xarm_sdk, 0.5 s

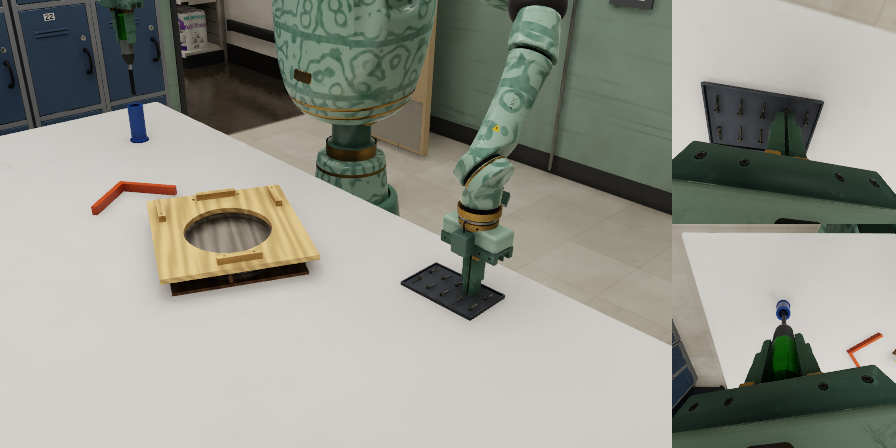R 355 -433 1026, -1 0 -100, -23 97 1, 30. L 278 607 776, 0 1 -100, 2 100 1, 2. Base. Camera 1091 1198 1402, -58 -67 -46, -76 66 0
right.set_servo_cartesian([354.8, -432.9, 1026.1, 179.7, -0.3, -166.6])
right.set_gripper_position(233)
left.set_servo_cartesian([277.9, 607.0, 775.8, 179.6, 0.2, 178.9])
left.set_gripper_position(13)
base.move(0.0, 0.0, 0.0)

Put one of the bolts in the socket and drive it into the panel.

right.set_servo_cartesian([378.8, -363.1, 1033.1, 175.1, -0.1, -173.6])
right.set_gripper_position(120)
left.set_servo_cartesian([287.7, 574.9, 809.7, 182.7, -0.3, 183.0])
left.set_gripper_position(0)
